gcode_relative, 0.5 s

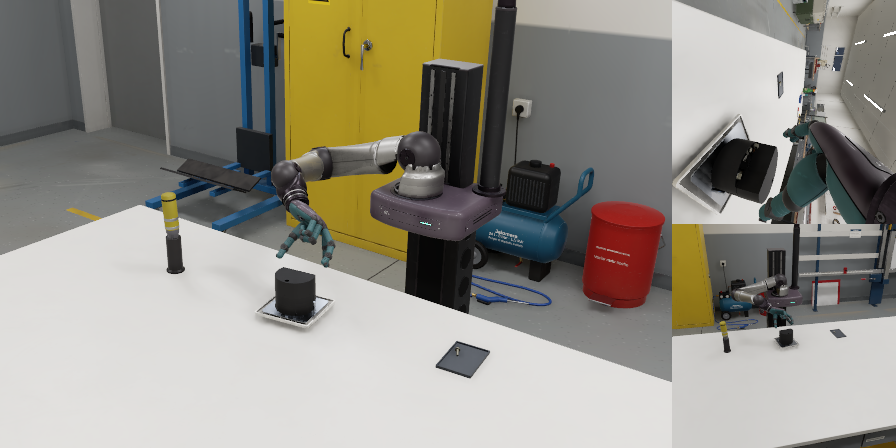R 480 -54 129, 75 20 -63, -22 97 5, 96, tips 15 -12 123, 24 106 124, 6 107 125, -10 40 66, -21 39 60. Base. Camera 1727 956 880, -74 -55 -38, -60 80 1

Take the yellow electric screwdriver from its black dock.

G91 G1 X-0.3 Y0.7 Z15.9 A0.0 B0.0 C0.0 S95.9
